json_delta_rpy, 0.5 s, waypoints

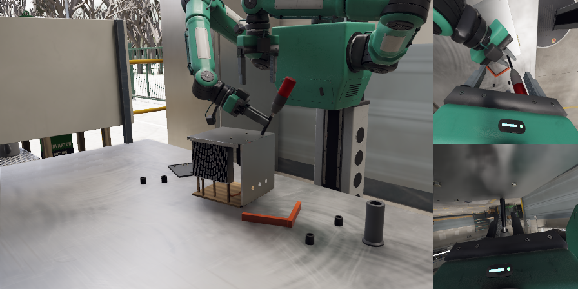R 492 114 231, -48 72 -51, -83 -55 -1, 24. L 505 99 352, -1 -1 -100, -94 33 0, 86. Camera 1343 864 438, -64 -73 -24, -75 67 -3

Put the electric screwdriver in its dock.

{"right": {"position": {"x": 1.4, "y": -1.1, "z": 1.8}, "rotation": {"roll": 0.7, "pitch": -0.9, "yaw": -20.7}}, "left": {"position": {"x": -0.7, "y": -0.8, "z": 0.3}, "rotation": {"roll": 0.1, "pitch": 0.0, "yaw": 0.0}}}
